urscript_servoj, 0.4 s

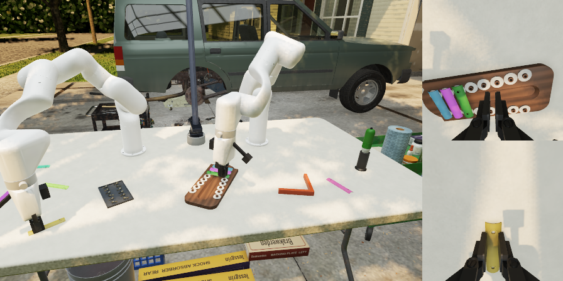R joints -55 42 35 100 -31 48 54, 584 -575 788, 0 0 -100, -86 -51 0, 17. L joints -15 26 52 118 -24 48 100, 475 46 852, -3 -3 -100, 75 -66 0, 7. Camera 1308 -145 1360, -90 16 -41, 17 98 0
servoj([-0.9539, 0.7350, 0.6056, 1.7447, -0.5435, 0.8365, 0.9418]) # right
rq_move(207) # right
servoj([-0.2620, 0.4587, 0.9012, 2.0681, -0.4272, 0.8296, 1.7377]) # left
rq_move(235) # left

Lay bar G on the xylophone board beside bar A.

servoj([-0.8573, 0.7611, 0.6185, 1.7248, -0.5651, 0.8403, 0.9337]) # right
rq_move(208) # right
servoj([-0.0690, 0.6503, 0.8268, 1.7537, -0.5123, 0.9830, 1.6608]) # left
rq_move(231) # left
